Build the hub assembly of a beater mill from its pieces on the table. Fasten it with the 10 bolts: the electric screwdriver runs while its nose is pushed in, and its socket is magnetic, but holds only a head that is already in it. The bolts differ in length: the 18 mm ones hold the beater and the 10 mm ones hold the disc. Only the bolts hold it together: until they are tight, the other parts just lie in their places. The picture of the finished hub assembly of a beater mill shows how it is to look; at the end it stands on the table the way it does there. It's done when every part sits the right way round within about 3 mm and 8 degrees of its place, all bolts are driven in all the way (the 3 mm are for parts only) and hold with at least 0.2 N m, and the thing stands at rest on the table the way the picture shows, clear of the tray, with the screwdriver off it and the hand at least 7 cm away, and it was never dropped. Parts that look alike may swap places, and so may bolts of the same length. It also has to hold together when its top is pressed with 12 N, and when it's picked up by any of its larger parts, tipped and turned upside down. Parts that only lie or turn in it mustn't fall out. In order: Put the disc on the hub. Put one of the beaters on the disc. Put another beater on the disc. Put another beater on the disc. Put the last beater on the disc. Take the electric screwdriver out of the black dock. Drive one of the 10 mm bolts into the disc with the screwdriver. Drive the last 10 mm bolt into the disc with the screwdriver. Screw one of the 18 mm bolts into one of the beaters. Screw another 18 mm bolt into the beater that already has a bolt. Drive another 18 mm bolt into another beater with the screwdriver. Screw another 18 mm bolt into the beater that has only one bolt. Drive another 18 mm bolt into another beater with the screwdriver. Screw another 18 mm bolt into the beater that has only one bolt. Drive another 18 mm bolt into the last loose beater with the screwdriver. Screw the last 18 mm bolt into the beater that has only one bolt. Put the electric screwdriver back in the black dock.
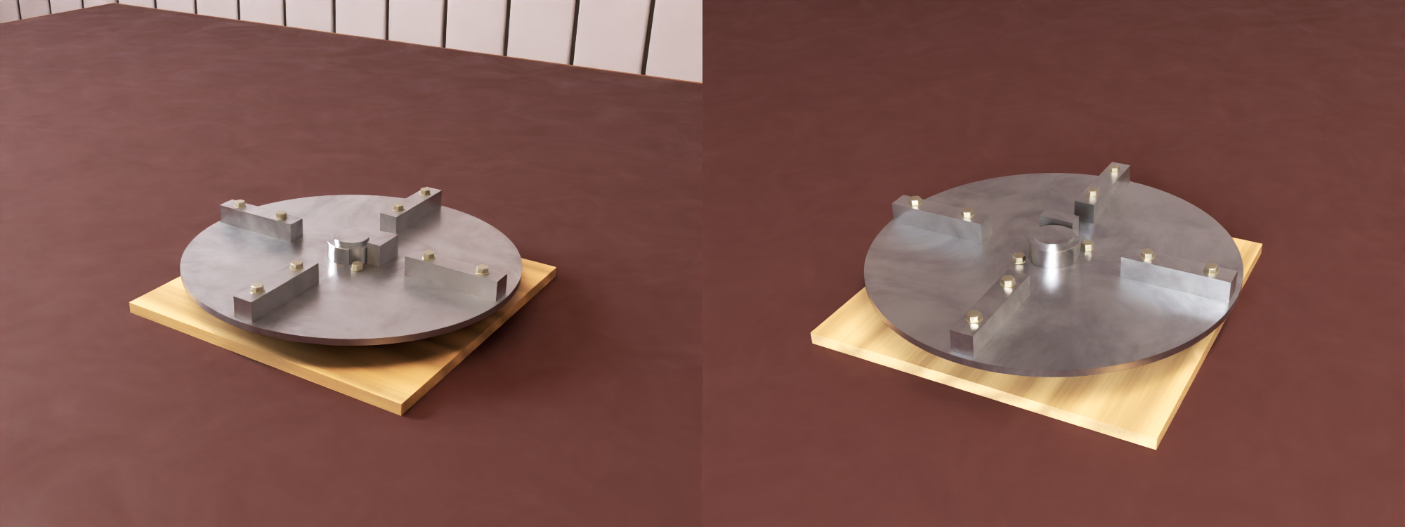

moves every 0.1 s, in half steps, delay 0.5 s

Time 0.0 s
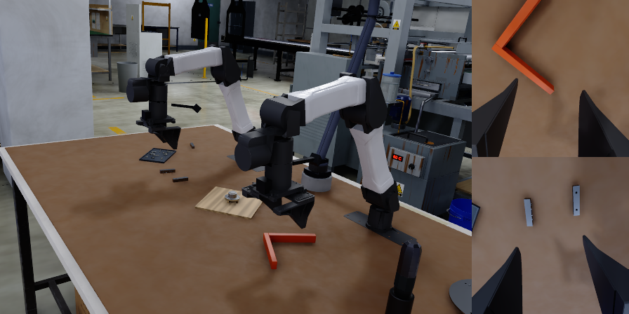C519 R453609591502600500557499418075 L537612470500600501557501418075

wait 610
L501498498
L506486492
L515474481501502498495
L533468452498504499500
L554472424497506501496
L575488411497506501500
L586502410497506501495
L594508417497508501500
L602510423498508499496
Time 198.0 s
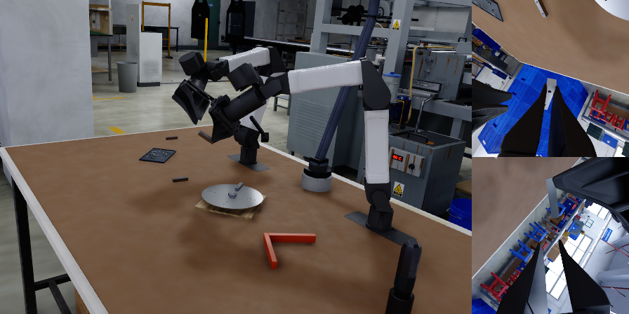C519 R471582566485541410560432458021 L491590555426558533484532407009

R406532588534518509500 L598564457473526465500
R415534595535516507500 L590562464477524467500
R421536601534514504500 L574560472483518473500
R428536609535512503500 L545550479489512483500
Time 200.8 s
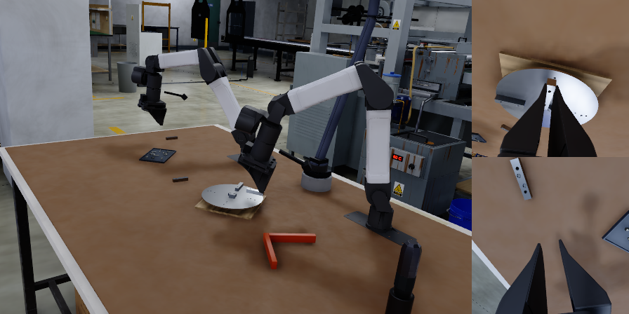C519 R432618693495600502553504415022 L525622542470593521464509407009

hold
hold
hold
hold
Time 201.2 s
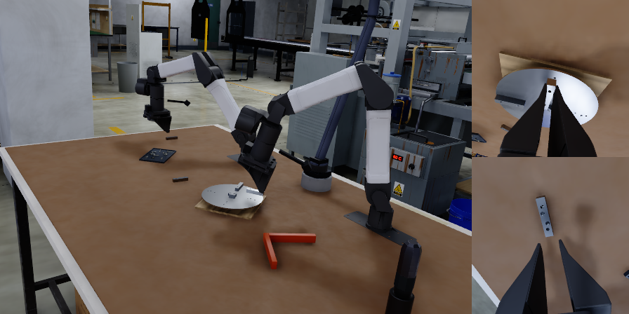C519 R436628700501600503555501416022 L525622542470593521464509407009

hold
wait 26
L499504497
hold
hold
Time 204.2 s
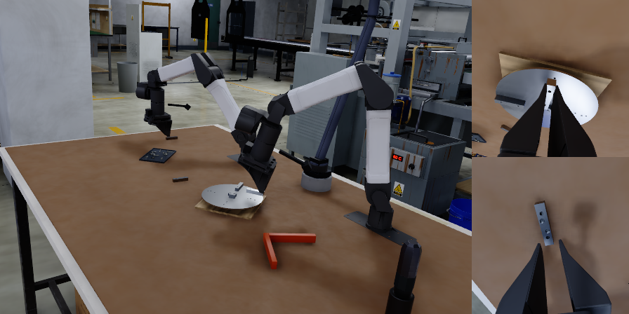C519 R436630700502600502555501416022 L525622542470593521464509407009

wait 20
L495506497497500501500
L484510500490496502500
L479516500485494503500
L486520501486496501500
L495518502493498501500
L497514501
L500512500498500499500
L506514497497500496500
L509514496498500495500
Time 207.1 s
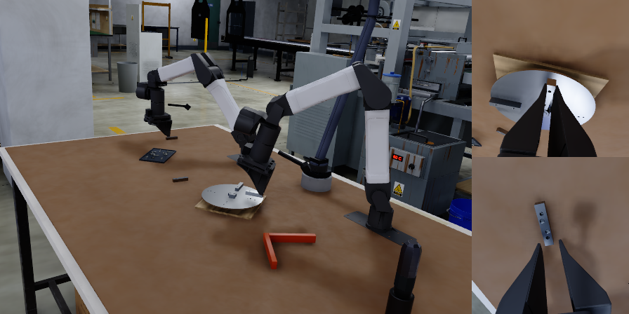C519 R436630700502600502555501416022 L524624541470594514466503406009

L510514494498500495500
L509514496498500495500
hold
hold
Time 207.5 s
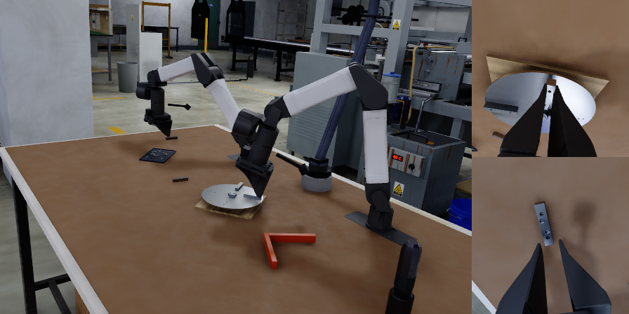C519 R436630700502600502555501416022 L524625541469594513466502406009

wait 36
L511514497
L510514498501500494500
L507514499503500495500
L505514503
L507512504502502496500
L504508505504502497500
L503508506
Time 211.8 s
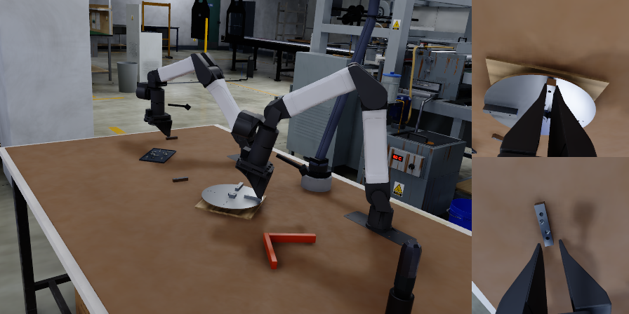C519 R436630700502600502555501416022 L524626541470594513466502406009

L503508511505502498500
L502508510
L500508513507502499500
L499506515
L499506515509502500500
L503510506505502498500
L511514497500500496500
L512514495498500495500
L514514496
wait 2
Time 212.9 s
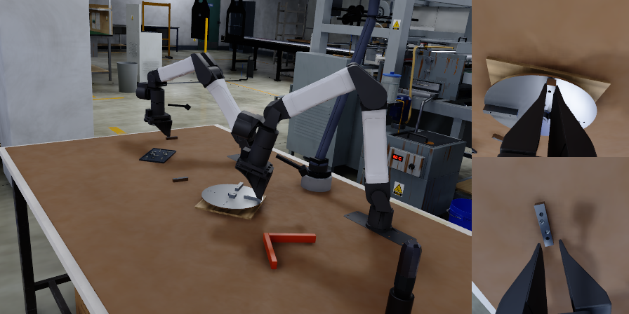C519 R436630700502600502555501416022 L524626541470594514466503406009

L512514495499500493500
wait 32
L511512497498500495500
L508510498500500496500
L506508497500500496514
L505508498500500496509
hold
L505508498
hold
hold
hold
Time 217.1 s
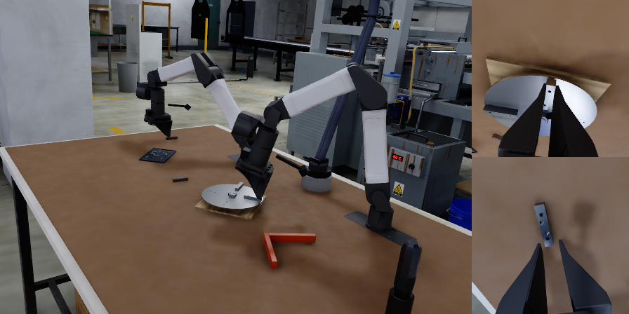C519 R436630700502600502555501416022 L524627541470594514466503406019

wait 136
R505518503499498497500
R505528503498498499500
R507532504496498500500
R507530504
R506524506
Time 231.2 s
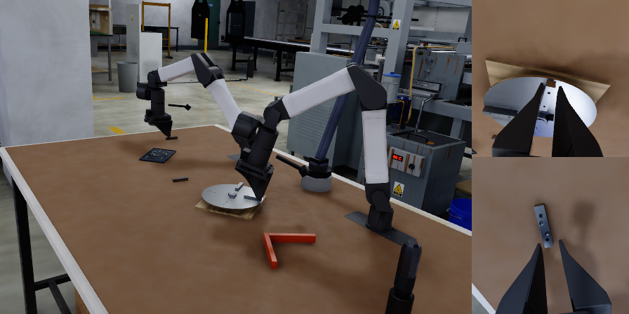C519 R436631700502600502555501416022 L524627541470594514466503406018

hold
R504516500
hold
R505514498498500499479
